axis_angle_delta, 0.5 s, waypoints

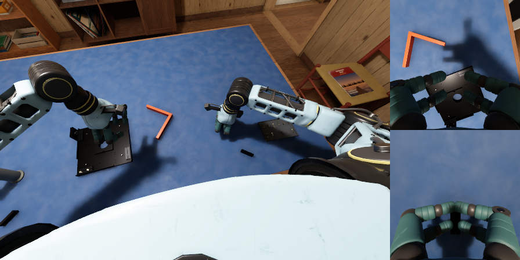R 391 -191 779, 5 11 -99, 93 -37 0, 0, tips 19 -5 108, 19 5 108, -19 12 109, -19 -11 110. L 383 175 910, -7 -20 -98, -94 33 0, 26, tips 19 21 109, 19 -21 109, -19 -21 109, -19 21 109. Base. Camera 113 -14 1360, 43 -10 -90, -22 -97 0

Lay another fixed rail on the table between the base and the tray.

right position: -0.1 9.3 0.7; rotation: 0.00 0.01 1.00 17.1; thumb: 0.0 0.6 -0.4; index: 0.0 -0.9 -0.7; middle: 0.0 -1.2 -0.9; ring: 0.0 1.3 -1.0
left position: 0.0 0.0 0.0; gripper: 2.5; thumb: 0.0 0.0 0.0; index: 0.0 0.0 0.0; middle: 0.0 0.0 0.0; ring: 0.0 0.0 0.0
base: 0.0 0.0 0.0
